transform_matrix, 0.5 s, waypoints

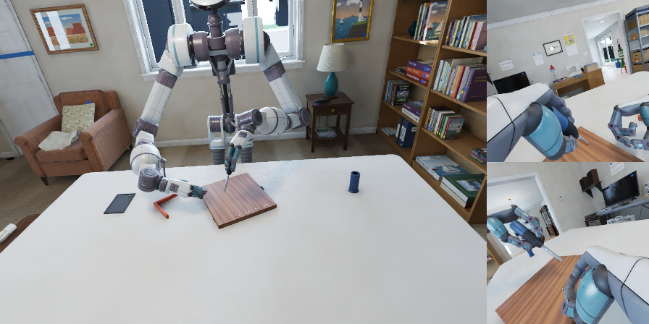R 545 -78 56, -49 67 -56, 76 64 11, 0, tips 24 49 132, 28 65 135, 9 55 84. L 544 60 178, 36 -32 -88, -92 3 -39, 21, tips 21 -36 153, 33 -80 155, 9 -76 154. Base. Camera 1546 199 760, -87 -7 -49, -4 100 -9
right matrix: -0.432 0.760 -0.486 0.545 0.378 0.642 0.667 -0.078 0.819 0.105 -0.565 0.056; gripper: 0.000; thumb: 0.024 0.049 0.132; index: 0.028 0.065 0.135; middle: 0.009 0.055 0.084
left matrix: -0.151 -0.921 0.359 0.544 -0.946 0.030 -0.321 0.060 0.285 -0.388 -0.876 0.178; gripper: 0.021; thumb: 0.021 -0.036 0.153; index: 0.033 -0.080 0.155; middle: 0.009 -0.076 0.154
base: 0.000 0.000 0.000

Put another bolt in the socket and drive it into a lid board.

right matrix: -0.241 0.856 -0.457 0.598 0.380 0.516 0.768 -0.006 0.893 0.012 -0.450 0.056; thumb: 0.025 0.053 0.131; index: 0.028 0.063 0.134
left matrix: -0.152 -0.921 0.359 0.544 -0.946 0.030 -0.323 0.060 0.287 -0.388 -0.876 0.179; gripper: 0.006; thumb: 0.027 -0.069 0.141; index: 0.030 -0.057 0.147; middle: 0.009 -0.067 0.150
